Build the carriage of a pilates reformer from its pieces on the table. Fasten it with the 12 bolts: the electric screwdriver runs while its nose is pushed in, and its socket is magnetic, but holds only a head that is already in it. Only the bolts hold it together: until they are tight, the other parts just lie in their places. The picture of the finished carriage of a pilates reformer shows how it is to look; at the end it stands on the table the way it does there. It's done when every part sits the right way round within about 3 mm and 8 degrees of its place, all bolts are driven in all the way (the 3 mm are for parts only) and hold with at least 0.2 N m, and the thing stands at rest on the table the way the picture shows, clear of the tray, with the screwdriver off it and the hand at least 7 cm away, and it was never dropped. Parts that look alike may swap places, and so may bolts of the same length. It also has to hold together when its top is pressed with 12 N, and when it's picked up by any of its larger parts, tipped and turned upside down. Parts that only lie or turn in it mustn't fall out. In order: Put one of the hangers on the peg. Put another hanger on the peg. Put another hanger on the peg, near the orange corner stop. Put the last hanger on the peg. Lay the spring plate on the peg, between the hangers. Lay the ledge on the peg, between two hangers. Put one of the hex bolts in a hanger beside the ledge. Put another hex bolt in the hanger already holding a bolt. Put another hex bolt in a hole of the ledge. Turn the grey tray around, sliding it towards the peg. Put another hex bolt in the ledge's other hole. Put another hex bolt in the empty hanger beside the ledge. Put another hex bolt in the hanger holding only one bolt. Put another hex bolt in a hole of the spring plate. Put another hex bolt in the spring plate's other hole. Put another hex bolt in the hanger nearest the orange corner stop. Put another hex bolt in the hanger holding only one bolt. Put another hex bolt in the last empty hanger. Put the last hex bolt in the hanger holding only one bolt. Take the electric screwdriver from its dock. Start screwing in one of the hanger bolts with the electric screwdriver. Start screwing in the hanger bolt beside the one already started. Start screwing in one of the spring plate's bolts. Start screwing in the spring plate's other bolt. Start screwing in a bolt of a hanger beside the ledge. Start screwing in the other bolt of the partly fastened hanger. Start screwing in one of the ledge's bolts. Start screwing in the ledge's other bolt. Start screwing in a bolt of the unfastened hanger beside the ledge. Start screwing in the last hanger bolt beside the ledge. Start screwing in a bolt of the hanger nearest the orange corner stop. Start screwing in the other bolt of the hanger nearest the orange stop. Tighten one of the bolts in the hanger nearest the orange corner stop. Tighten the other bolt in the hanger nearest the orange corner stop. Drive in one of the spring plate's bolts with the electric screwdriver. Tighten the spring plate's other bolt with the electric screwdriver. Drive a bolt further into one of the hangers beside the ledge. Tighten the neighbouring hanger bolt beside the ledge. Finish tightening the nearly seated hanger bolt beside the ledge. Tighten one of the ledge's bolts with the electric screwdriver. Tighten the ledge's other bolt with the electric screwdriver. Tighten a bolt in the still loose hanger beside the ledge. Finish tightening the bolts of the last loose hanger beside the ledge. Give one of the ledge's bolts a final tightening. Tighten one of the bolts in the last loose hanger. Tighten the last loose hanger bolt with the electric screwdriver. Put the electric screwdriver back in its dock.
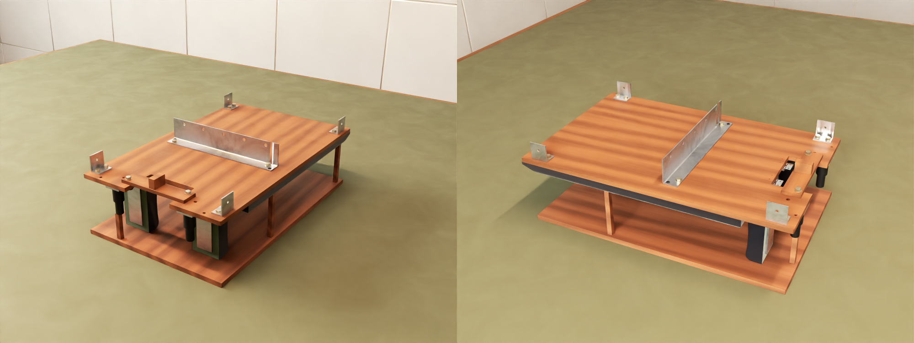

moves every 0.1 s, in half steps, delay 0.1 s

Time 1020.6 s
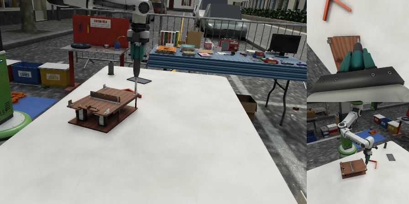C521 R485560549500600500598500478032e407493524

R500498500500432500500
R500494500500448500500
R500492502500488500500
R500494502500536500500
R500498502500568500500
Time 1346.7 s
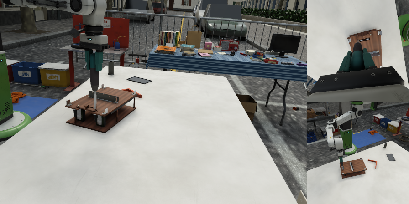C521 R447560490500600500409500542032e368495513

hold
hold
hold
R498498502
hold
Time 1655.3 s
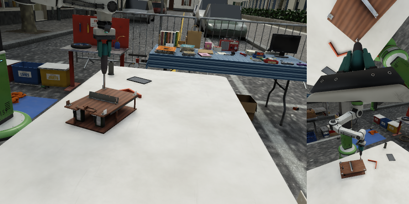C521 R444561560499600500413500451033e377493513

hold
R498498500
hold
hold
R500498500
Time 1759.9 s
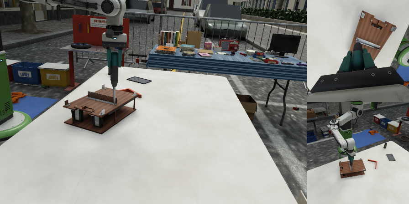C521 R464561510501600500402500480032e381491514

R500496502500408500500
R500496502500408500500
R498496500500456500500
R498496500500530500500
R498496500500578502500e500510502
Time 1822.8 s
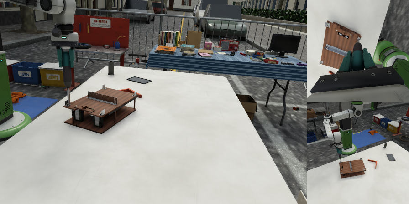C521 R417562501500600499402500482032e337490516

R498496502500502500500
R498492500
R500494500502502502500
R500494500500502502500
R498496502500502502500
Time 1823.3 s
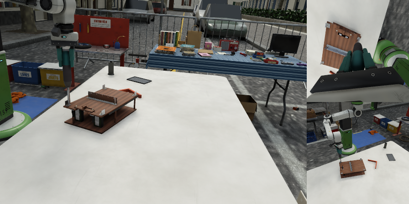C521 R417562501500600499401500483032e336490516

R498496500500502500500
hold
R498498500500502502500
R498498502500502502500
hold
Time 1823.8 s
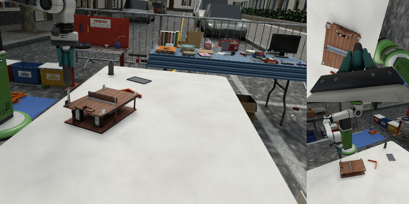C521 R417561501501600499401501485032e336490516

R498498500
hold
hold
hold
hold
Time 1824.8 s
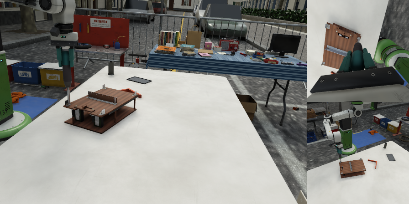C521 R417562501501600499401501486032e336490516

hold
R498502500500502502500
R498494500
R498492500500502502500
R498494500500502502500
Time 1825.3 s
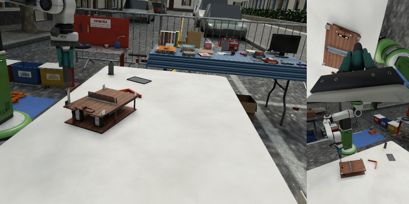C521 R417562501501600499401501488032e336490516

hold
R500496500500502502500
hold
R500498500500502502500
R498498500
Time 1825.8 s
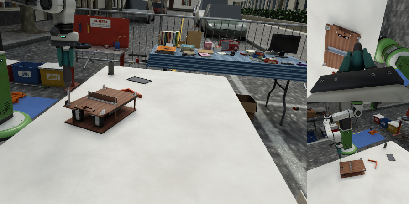C521 R417561501501600499401501489032e336490516

hold
hold
hold
hold
hold
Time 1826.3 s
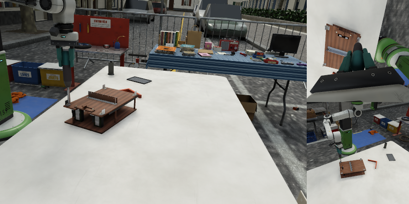C521 R417561501501600499401501490032e336490516

hold
hold
R498500500500502502500
R498504500
R500508500500502502500
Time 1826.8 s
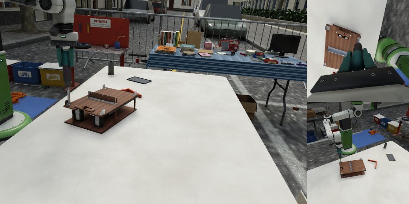C521 R417561501501600500400501490032e336490516

R500510500
R498508500500502502500
R498502502
R498494502500502502500e500504500
R498492502500502502500
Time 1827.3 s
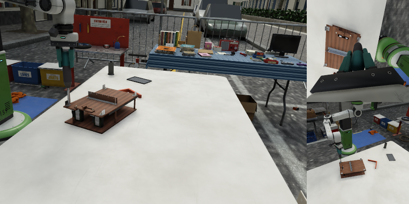C521 R417562501501600499400501492032e336491516

R498496502500502502500
hold
R500496500500502502500
R500498498
R498498498500502502500
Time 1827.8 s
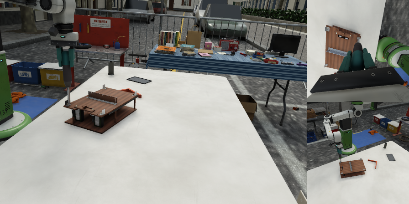C521 R417562501501600499400501494032e336492516

R498498500500502502500
hold
hold
hold
hold
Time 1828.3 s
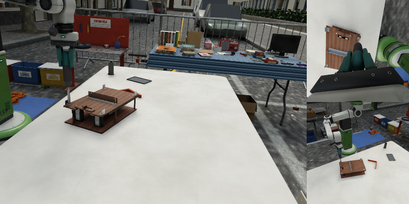C521 R417561501501600499400501495032e336492516

hold
hold
R498500500
hold
R498504500500502502500
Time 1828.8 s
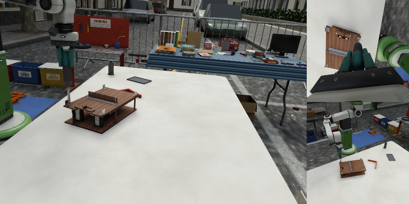C521 R417561501501600500400501495032e336492516

R498508502
R498510502500502502500
R498508502500502502500
R500504500
R500496500500502502500
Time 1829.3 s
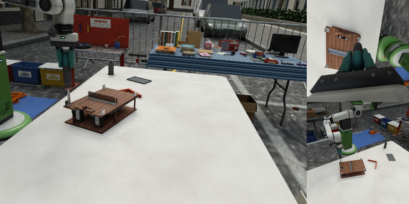C521 R417562501501600499400501497032e336492516

R500492500
R498496500500502502500
R498496500500502502500
R498496500500502502500
R498496500500502502500
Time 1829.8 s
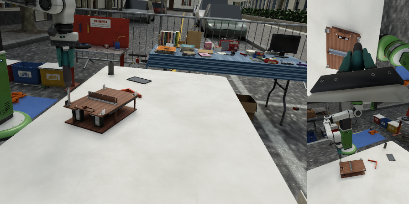C521 R417562501501600500400501498032e336492516

R498498500
R498498500500502502500
hold
hold
hold
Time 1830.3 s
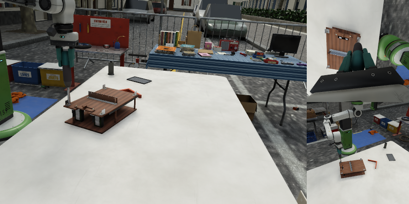C521 R417562501501600500400501500032e336492516

hold
hold
hold
hold
R498502502
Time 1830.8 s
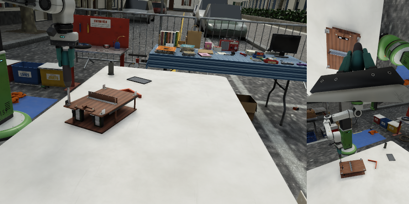C521 R417562501501600500400501500032e336492516

R498504502499502504500
R498508500
R500512500
R500510500500502502500
R498504500
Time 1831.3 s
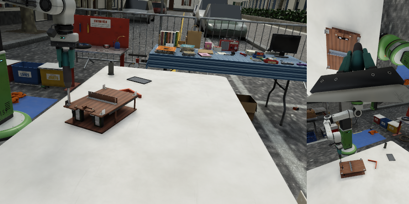C521 R417563501501600500400501501032e336492516

R498496500500502502500
R498492502
R500496502500502502500
R498496502500502502500
R498496500500502502500
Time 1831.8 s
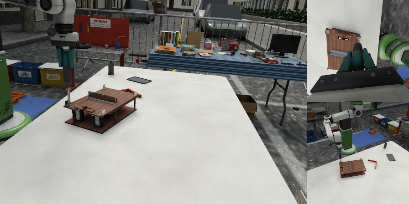C521 R417562501501600499400501503032e336492516

R498498500500502502500
hold
R498498500500502502500
hold
hold
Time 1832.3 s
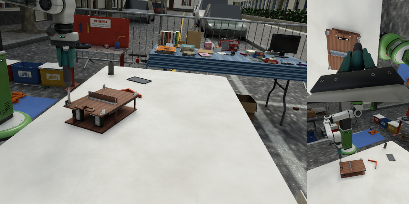C521 R417562501501600499400501504032e336492516

hold
R500500500
hold
hold
R498500500
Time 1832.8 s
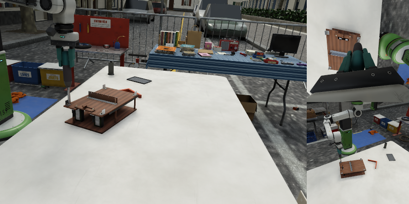C521 R417562501501600500400501505032e336492516

hold
R498502500500502502500
R498506500
R498512500500502502500
hold
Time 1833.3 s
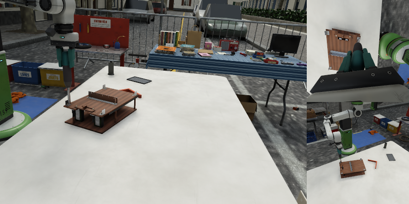C521 R417562501501600500400501506032e336492516

R498506500500502502500
R500498500500502500500
hold
hold
hold
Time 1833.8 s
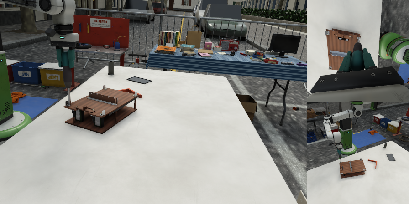C521 R417562501501600500400501506032e336492516

hold
hold
hold
hold
R500498500500494500500
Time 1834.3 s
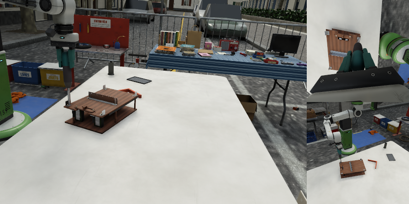C521 R417562501501600500400501506032e336492516

R500496500500490500500
R500492500500492500500
R500490500
R500486500
R500484500
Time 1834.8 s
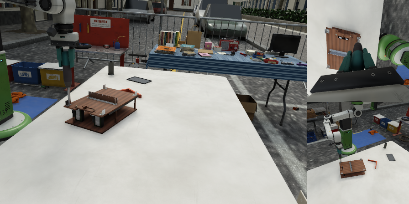C521 R417562501501600500400501501032e336492516

hold
R500496500
hold
hold
hold
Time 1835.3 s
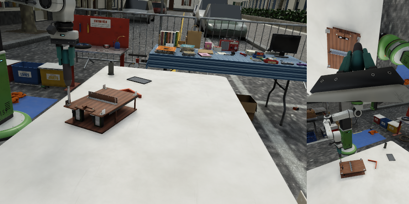C521 R417560501501600500400501501032e336491516

hold
hold
hold
hold
hold
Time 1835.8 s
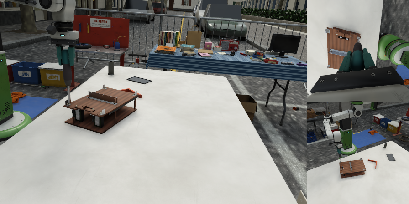C521 R417560501501600500400501501032e336491516

hold
hold
hold
hold
hold
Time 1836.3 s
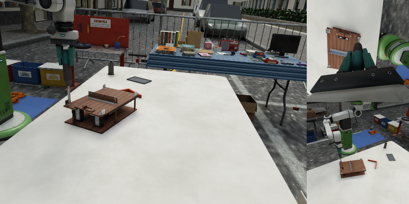C521 R417560501501600500400501501032e336491516

hold
hold
hold
hold
hold
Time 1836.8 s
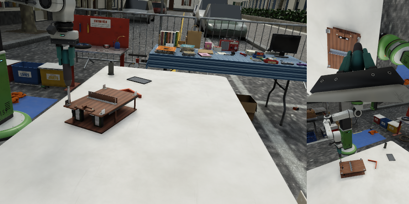C521 R417560501501600500400501501032e336491516

hold
hold
hold
hold
hold
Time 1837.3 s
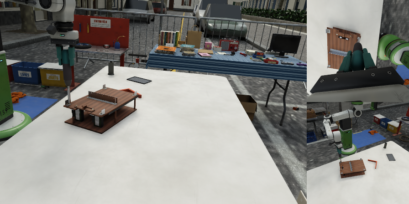C521 R417560501501600500400501501032e336491516

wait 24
R500492500
R500486500
R502480500
R502476500
R498480500
